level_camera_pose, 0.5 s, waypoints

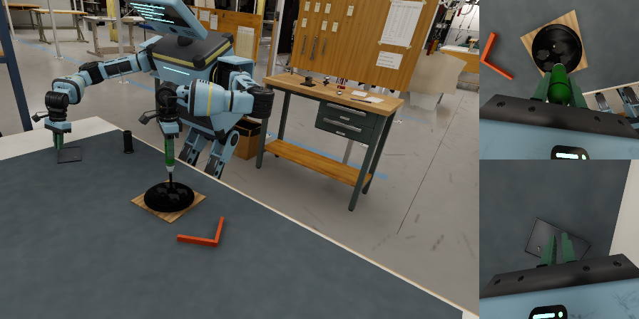R -752 651 1212, -7 98 -16, -90 0 43, 12. L -205 498 961, 1 100 1, -38 0 92, 33. Base. Camera 1466, 4 47 88, 100 -10 0
R312663553493598484410500543012 L449624490501600501462500592033 B500500500

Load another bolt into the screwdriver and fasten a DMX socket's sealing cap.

L449625490501600500462500592000
